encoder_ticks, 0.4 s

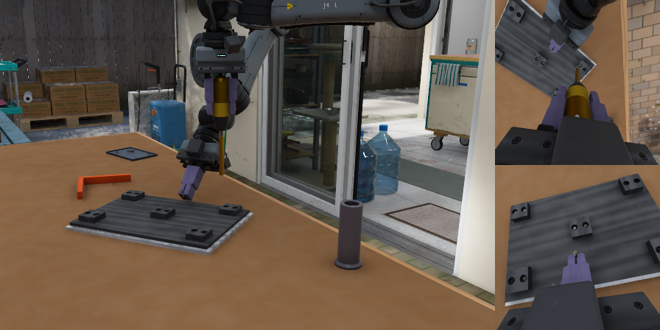R joints -26 -3 -32 76 0 -12 -22, 237 79 45, 51 49 -70, 69 -72 -1, 2. L joints -38 11 -19 134 -22 -95 -61, 177 142 240, -1 -1 -100, -97 24 1, 35. Torso joints 648. Base. Camera 517 1144 400, -36 -90 -26, -93 37 1
1750,2009,1687,2914,2053,1914,1792,2,1616,2176,1836,3572,1797,964,1359,35,648,0,0,2048

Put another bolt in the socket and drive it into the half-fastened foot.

1722,2054,1689,2931,1997,2062,1818,0,1690,2088,1837,3528,1774,901,1170,26,648,0,0,2048
